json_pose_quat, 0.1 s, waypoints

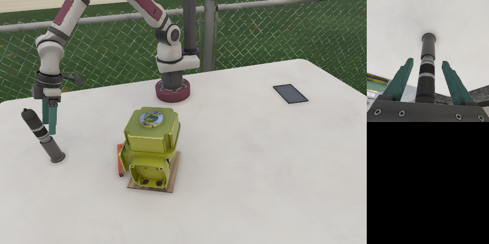R 286 -452 136, 21 -36 -91, 87 49 0, 60. Camera 866 -125 561, -74 15 -65, 22 97 -4
{"arm": {"position": [0.286, -0.452, 0.136], "rotation": [0.184, 0.494, 0.843, -0.106], "gripper": 0.060}}

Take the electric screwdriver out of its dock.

{"arm": {"position": [0.298, -0.474, 0.131], "rotation": [0.185, 0.493, 0.843, -0.106]}}
